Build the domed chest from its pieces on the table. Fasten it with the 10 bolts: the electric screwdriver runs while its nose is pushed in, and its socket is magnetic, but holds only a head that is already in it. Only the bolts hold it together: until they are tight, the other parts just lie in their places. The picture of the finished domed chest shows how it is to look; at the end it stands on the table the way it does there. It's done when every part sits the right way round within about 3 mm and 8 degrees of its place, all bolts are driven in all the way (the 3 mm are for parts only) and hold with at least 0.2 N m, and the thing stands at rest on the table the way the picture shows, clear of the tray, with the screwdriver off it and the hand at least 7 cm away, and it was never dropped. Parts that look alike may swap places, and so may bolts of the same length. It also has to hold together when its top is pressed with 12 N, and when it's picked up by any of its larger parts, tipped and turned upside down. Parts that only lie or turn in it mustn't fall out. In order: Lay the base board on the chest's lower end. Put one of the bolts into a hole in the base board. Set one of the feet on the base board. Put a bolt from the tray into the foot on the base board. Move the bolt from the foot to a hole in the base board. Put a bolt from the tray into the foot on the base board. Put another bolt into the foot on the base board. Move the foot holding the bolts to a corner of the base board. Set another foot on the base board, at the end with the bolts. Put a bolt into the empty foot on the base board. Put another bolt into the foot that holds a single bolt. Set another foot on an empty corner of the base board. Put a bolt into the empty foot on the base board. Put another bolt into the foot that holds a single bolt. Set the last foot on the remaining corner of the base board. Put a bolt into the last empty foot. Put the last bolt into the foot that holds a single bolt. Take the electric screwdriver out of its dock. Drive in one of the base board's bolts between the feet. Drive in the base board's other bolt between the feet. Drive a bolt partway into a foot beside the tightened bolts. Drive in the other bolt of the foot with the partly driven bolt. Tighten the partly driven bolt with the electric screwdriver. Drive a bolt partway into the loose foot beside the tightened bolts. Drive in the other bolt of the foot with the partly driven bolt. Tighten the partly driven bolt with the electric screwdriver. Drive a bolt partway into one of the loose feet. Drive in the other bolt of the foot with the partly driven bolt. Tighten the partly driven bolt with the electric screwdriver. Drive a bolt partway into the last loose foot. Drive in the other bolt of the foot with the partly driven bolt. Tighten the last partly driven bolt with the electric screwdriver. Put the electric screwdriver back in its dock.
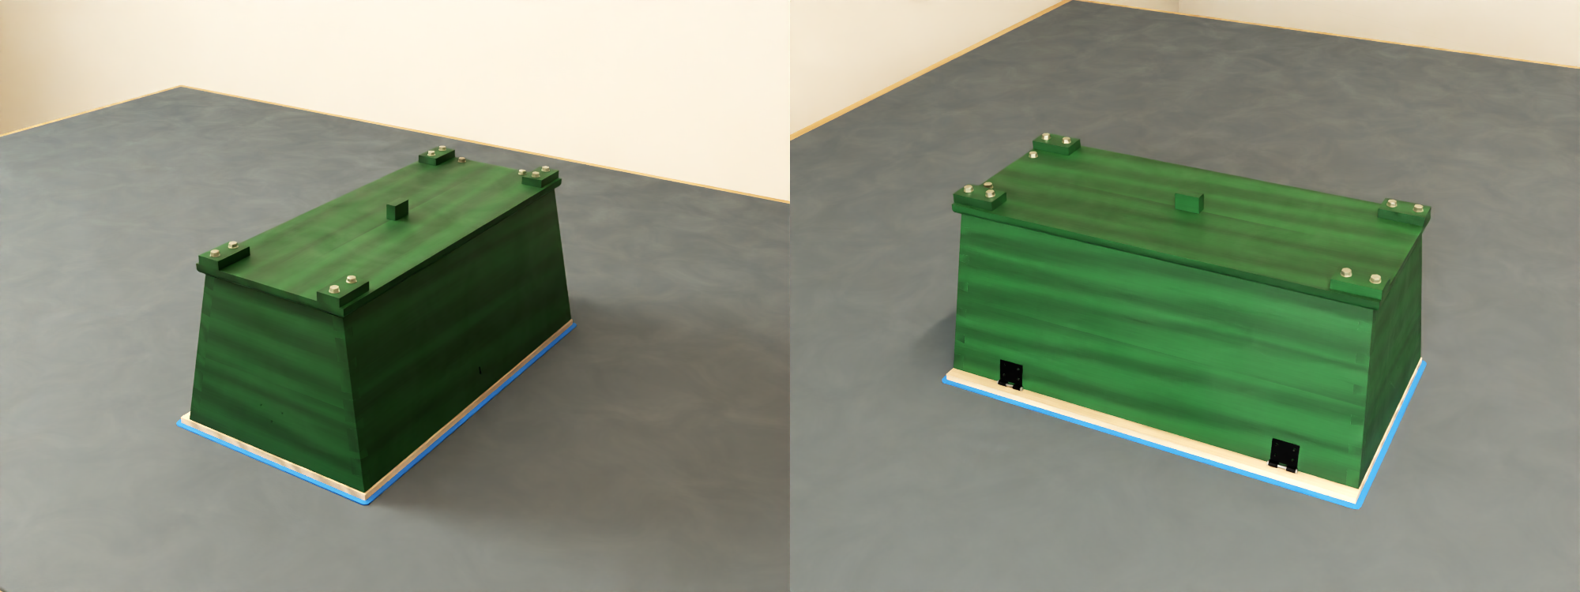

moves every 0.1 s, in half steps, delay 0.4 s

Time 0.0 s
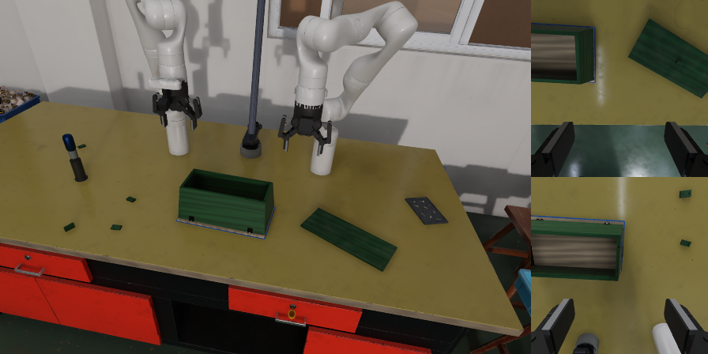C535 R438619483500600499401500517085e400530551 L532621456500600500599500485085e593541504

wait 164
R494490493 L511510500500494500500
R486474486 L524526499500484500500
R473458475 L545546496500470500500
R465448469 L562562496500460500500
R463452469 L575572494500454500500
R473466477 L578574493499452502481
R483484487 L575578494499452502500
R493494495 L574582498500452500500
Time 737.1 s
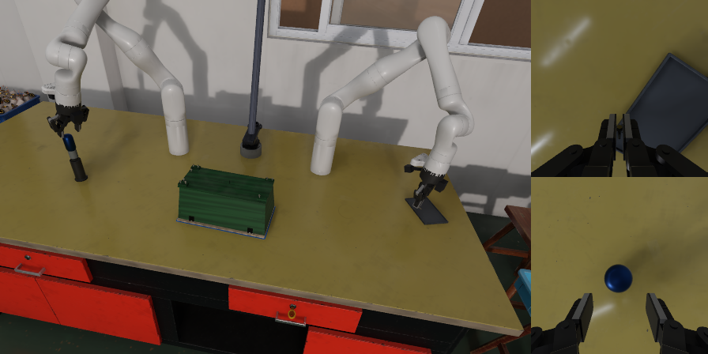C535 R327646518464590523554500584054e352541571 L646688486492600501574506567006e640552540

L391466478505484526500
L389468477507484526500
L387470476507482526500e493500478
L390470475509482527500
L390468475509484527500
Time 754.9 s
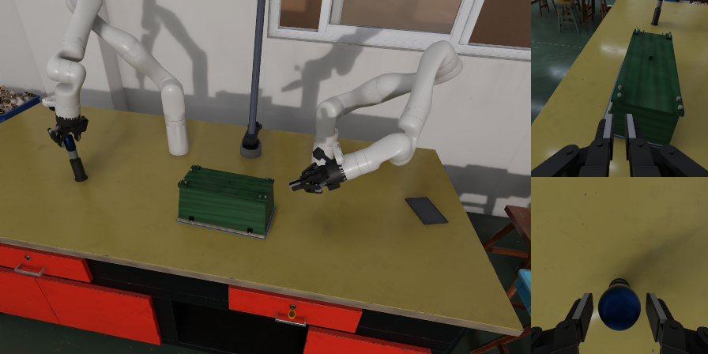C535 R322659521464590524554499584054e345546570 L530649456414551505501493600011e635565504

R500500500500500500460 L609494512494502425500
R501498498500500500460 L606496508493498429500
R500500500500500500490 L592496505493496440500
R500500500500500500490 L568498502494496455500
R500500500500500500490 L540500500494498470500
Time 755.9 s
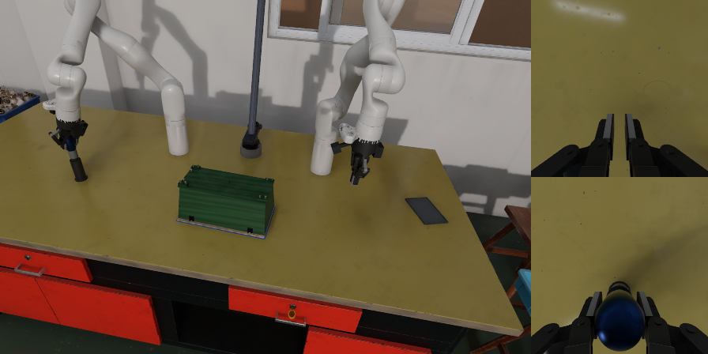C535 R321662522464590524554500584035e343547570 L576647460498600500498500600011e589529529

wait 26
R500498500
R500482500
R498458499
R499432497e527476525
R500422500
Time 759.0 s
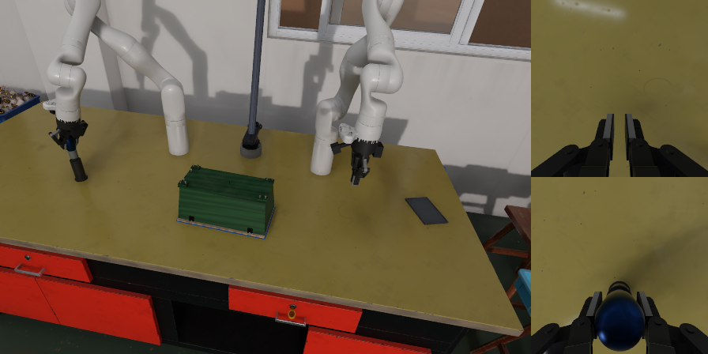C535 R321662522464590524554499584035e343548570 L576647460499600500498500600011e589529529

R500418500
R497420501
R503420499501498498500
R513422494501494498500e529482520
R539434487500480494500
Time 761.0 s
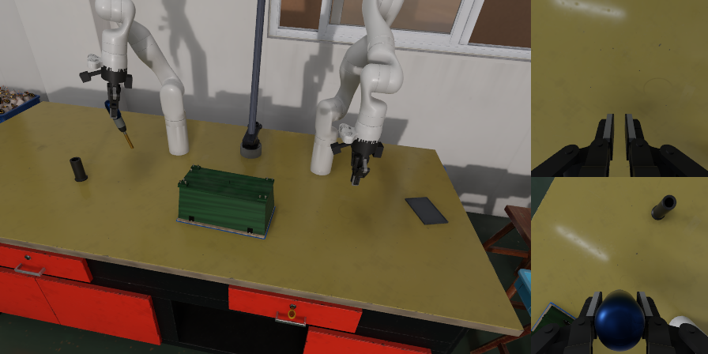C535 R382620506480597489452500588035e362535584 L576647460499600500498500600011e589529529

R602494475490448503500e515496465
R602494473488448504500
R602494473487450506500
R602496475487450506500
R601498477486450508500
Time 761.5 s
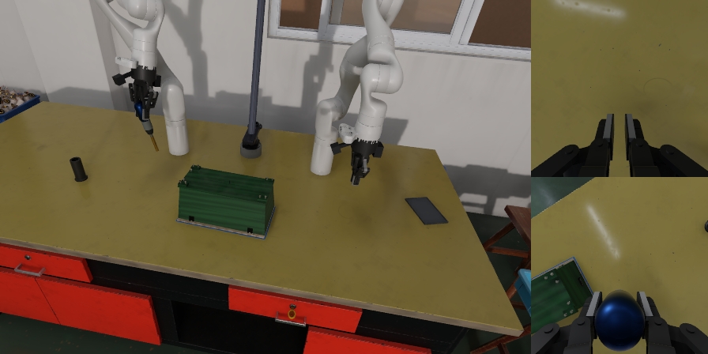C535 R406618501487596476420504560035e361535578 L576647460499600500498500600011e589529529

R596500479486452510500e543488471
R575506484488464508500
R545514487492478503500
R520514493496488500500
R506508496
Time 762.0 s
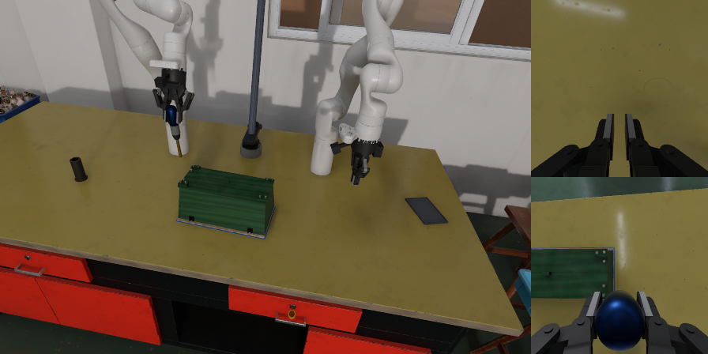C535 R433618494495592462402502518035e369533567 L576647460499600500498500600011e589529529

hold
R498502499
R498504499
R497504501
hold
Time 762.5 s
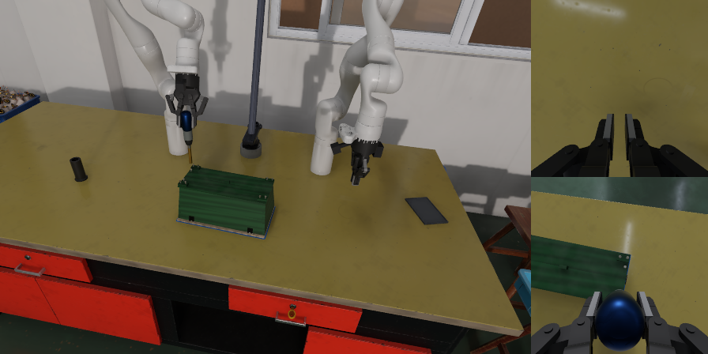C535 R442621492499590456400500503035e375531564 L576647460499600500498500600011e589529529

hold
hold
hold
hold
hold
hold
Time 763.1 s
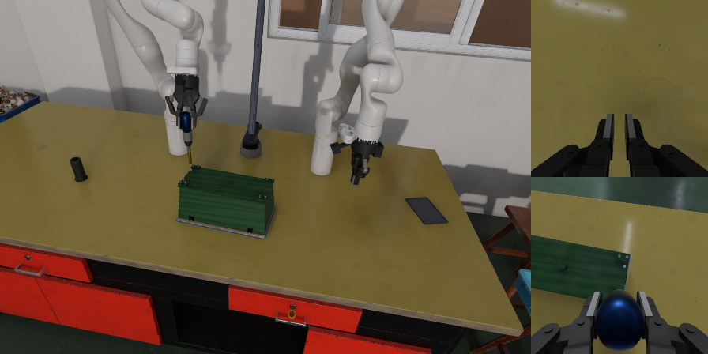C535 R441621492498590456400500503035e375531564 L576647460499600500498500600011e589529529

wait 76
R500504500
R499514502
R499522504
R499522504500500500500
R499516502
R500508500
hold
R500502500
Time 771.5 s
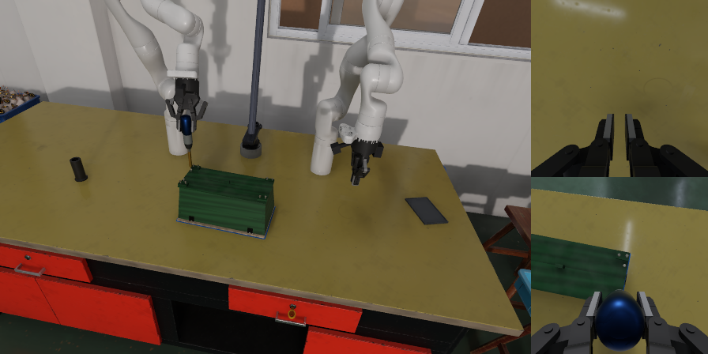C535 R441625492498590456400500503035e375531564 L576647460499600500498500600011e589529529

hold
R500502500
hold
R501502498
hold
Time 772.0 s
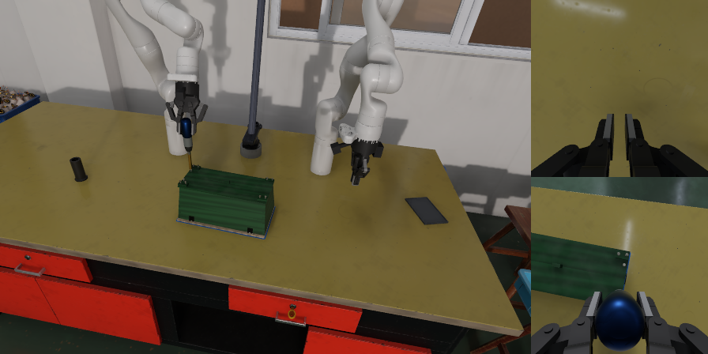C535 R441627492498590457400500503035e376531563 L576647460499600500498500600011e589529529

R500502500
R499500502
hold
hold
hold
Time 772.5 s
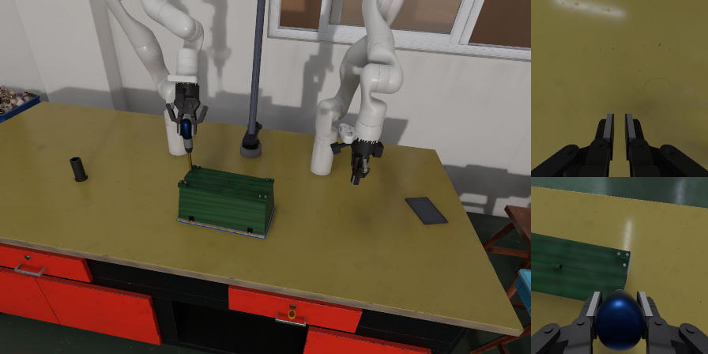C535 R441628492498590456400500503035e376531563 L576647460499600500498500600011e589529529

hold
hold
hold
hold
hold
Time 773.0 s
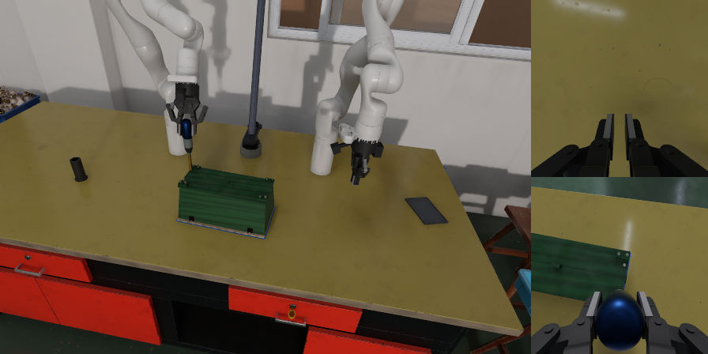C535 R441628492498590456400500503035e376531563 L576647460499600500498500600011e589529529

hold
hold
hold
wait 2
R500502500
R500506500
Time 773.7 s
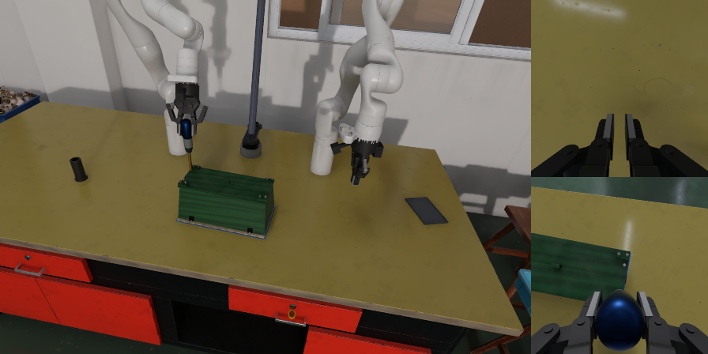C535 R441628492498590456400500503035e376531563 L576647460499600500498500600011e589529529

R500508500
R499510502
R499510502
hold
hold
R499508502
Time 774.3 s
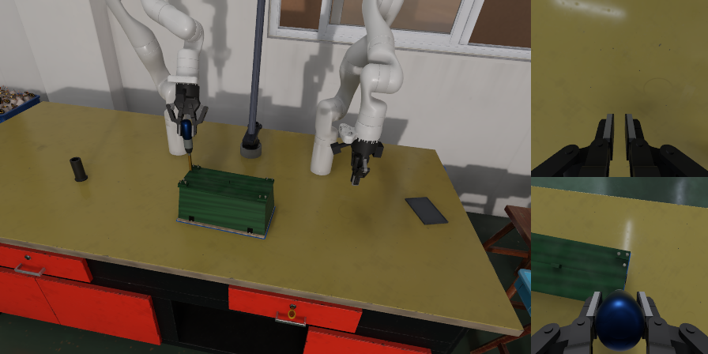C535 R441628492498590456400500503035e377531563 L576647460499600500498500600011e589529529

hold
hold
hold
hold
R497508501
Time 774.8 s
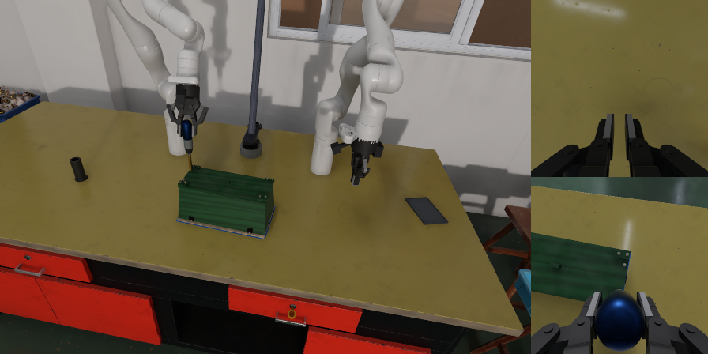C535 R441629492498590456400499503035e377531563 L576647460499600500498500600011e589529529

hold
hold
hold
hold
R497508501
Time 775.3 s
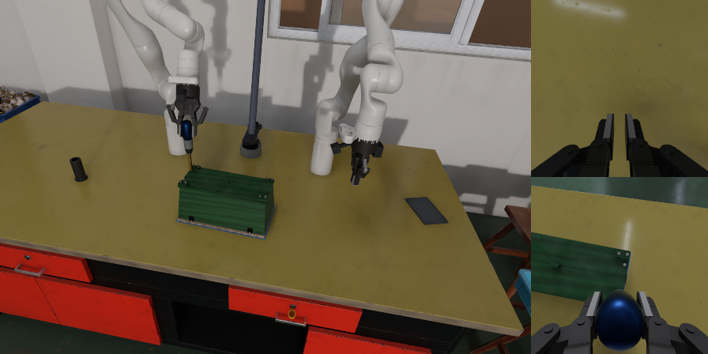C535 R441629492498590456400499503035e377531563 L576647460499600500498500600011e589529529

hold
R499508502
R499508502
hold
hold
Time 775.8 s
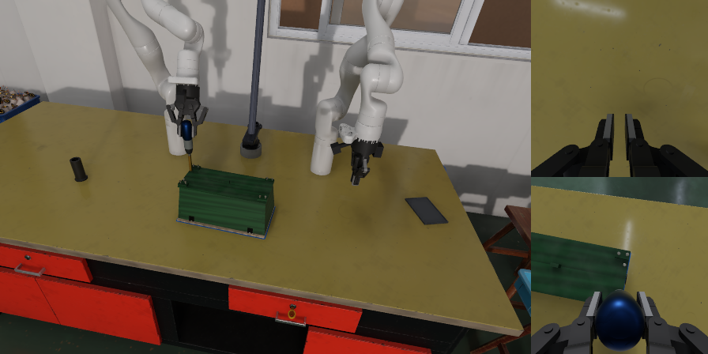C535 R441629492498590456400500503035e377531563 L576647460499600500498500600011e589529529

R497508501
hold
hold
hold
R497508501
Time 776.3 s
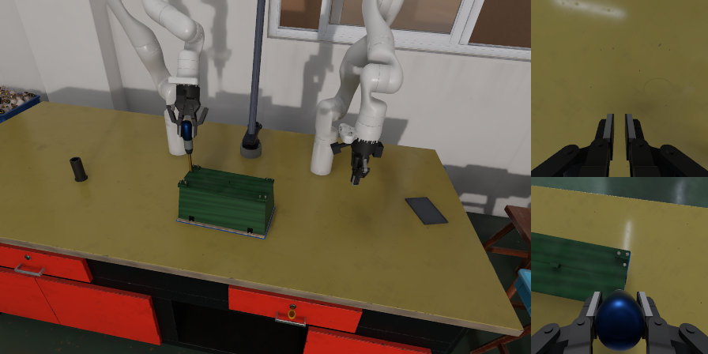C535 R441629492498590456400499503035e377531563 L576647460499600500498500600011e589529529

hold
R499510502
hold
hold
hold
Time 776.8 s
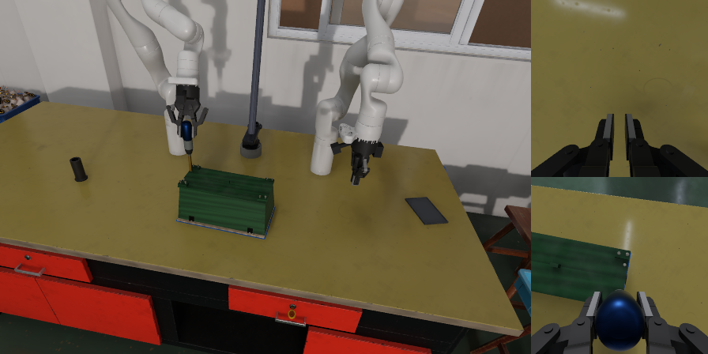C535 R441629492498590456400500503035e377531563 L576647460499600500498500600011e589529529

hold
hold
R498508499
hold
hold
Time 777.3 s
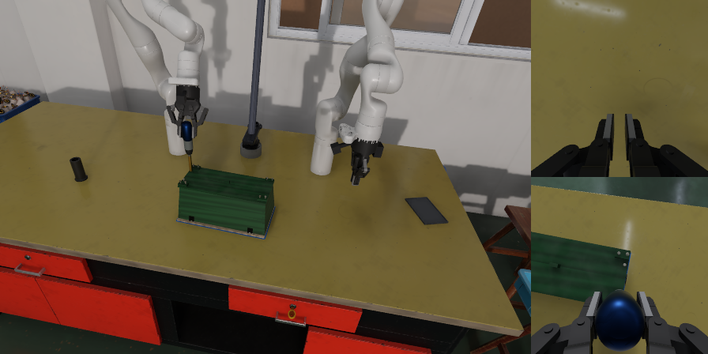C535 R441630492498590456400499503035e377531563 L576647460499600500498500600011e589529529

R499508502
hold
hold
hold
hold
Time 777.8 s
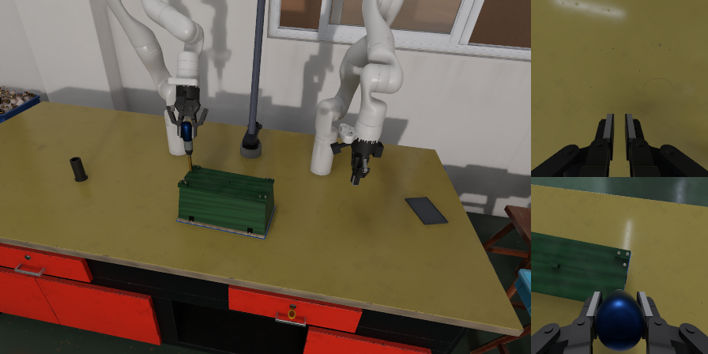C535 R441630492498590456400499503035e377531562 L576647460499600500498500600011e589529529

hold
R499502502
R499498502
R499498502
hold
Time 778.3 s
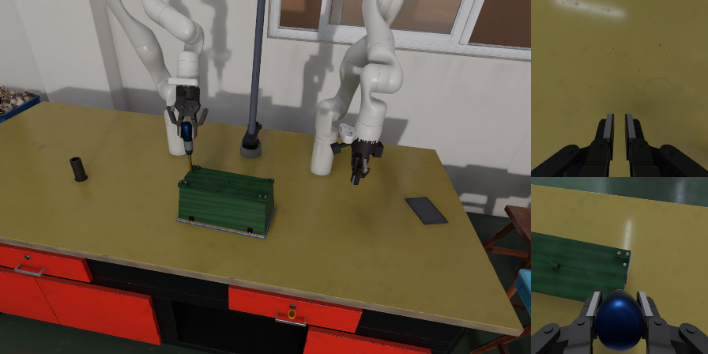C535 R441630492498590456400499503035e377531562 L576647460499600500498500600011e589529529

hold
R500502500
hold
hold
hold
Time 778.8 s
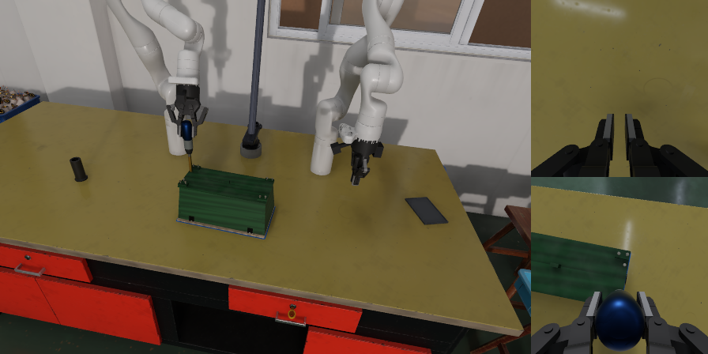C535 R441629492498590456400499503035e377531563 L576647460499600500498500600011e589529529

hold
hold
hold
hold
hold
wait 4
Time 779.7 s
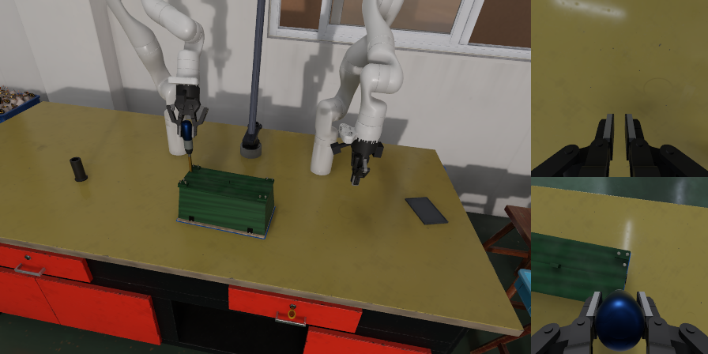C535 R441629492498590456400499503035e377531563 L576647460499600500498500600011e589529529

hold
hold
hold
hold
hold
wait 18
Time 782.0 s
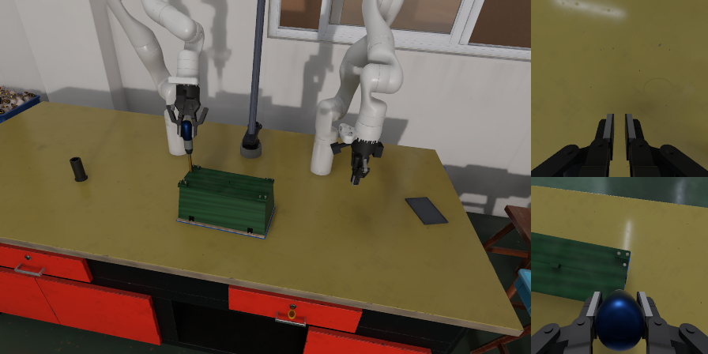C535 R441629492498590456400499503035e377531563 L576647460499600500498500600011e589529529

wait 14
R499498502
R498484499
R498470495
R496460481
R494466466
R492476443
R486484435
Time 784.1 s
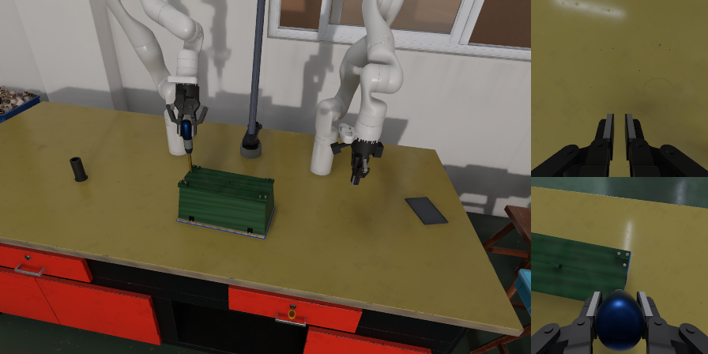C535 R441627492499590456400500503035e376531563 L576647460499600500498500600011e589529529

R488492446
R491496467
R498498484
R500502496
hold
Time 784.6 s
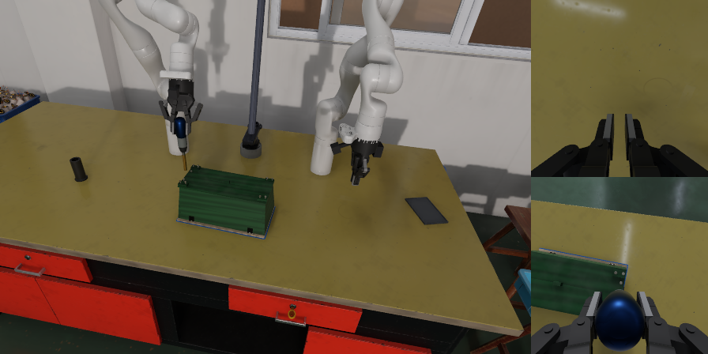C535 R438621479498590457400500503035e374534555 L576647460499600500498500600011e589529529

R499502502
hold
R499500502
hold
hold
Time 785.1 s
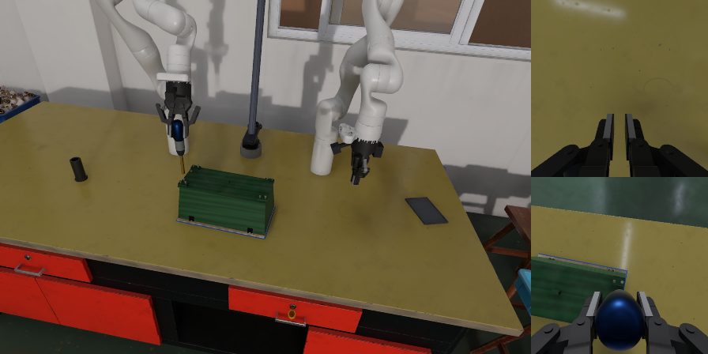C535 R438622477498590457400500503035e374534554 L576647460499600500498500600011e589529529

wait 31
R500500500
R498510499
R497518501
R497520501
R500514500
R500510500
hold
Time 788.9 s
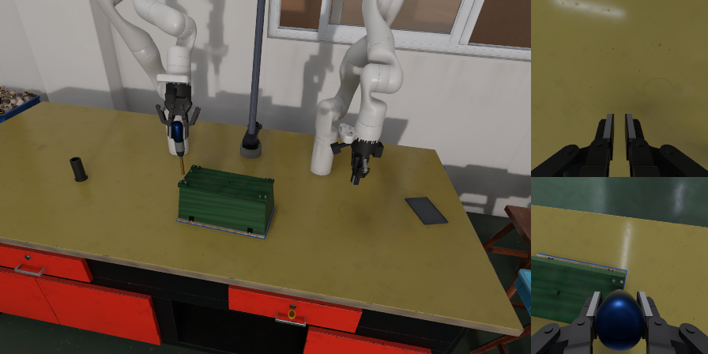C535 R437624478498590457400500503035e374534554 L576647460499600500498500600011e589529529

R500502500
hold
R500502500
hold
R503500499
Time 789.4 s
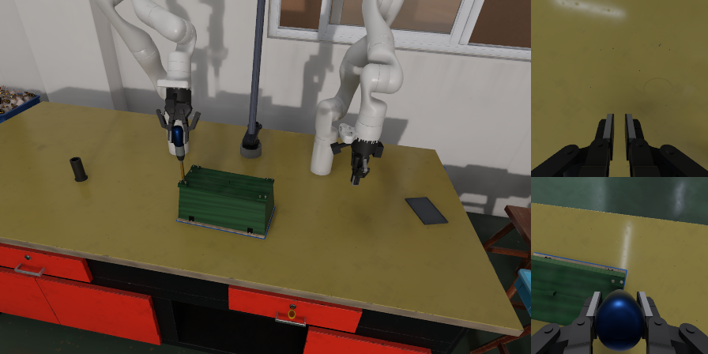C535 R438627477498590457400500503035e374535553 L576647460499600500498500600011e589529529

R501500498
R500502500
R499502502
hold
R500504500
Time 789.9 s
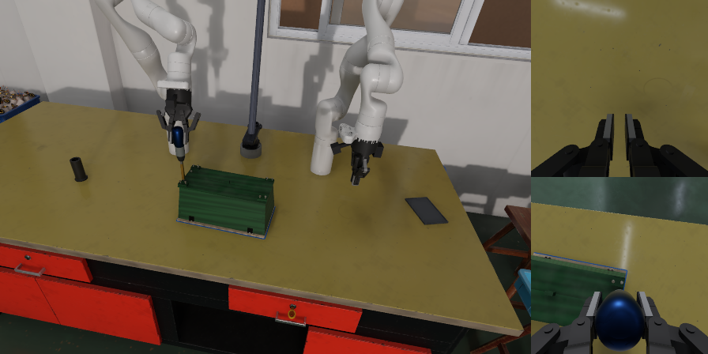C535 R438627477498590457400500503035e374535553 L576647460499600500498500600011e589529529

hold
hold
hold
hold
hold
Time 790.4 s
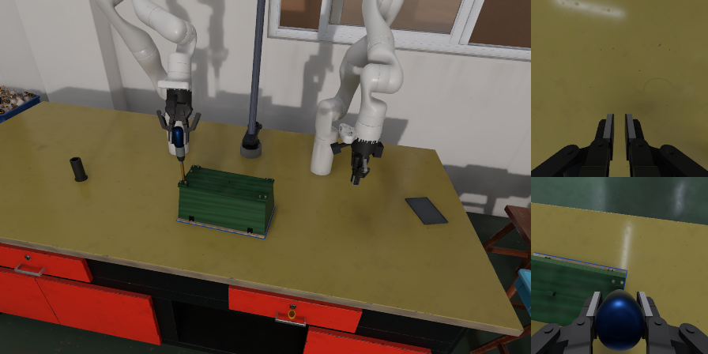C535 R438627477498590457400500503035e374535553 L576647460499600500498500600011e589529529

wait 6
R500504500
R499508502
R499510502
R499510502
R500510500
hold
hold
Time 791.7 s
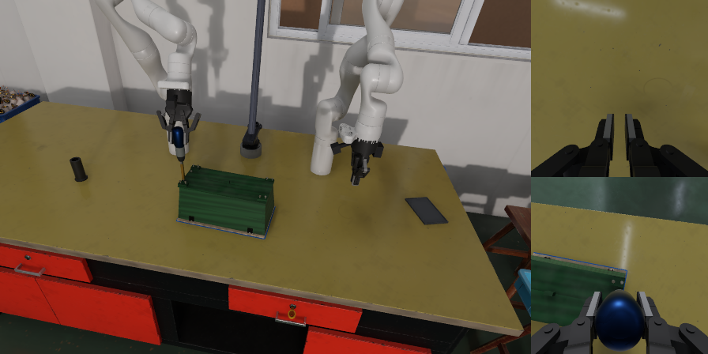C535 R438628477498590456400500503035e375534553 L576647460499600500498500600011e589529529

hold
hold
hold
R499508502
hold
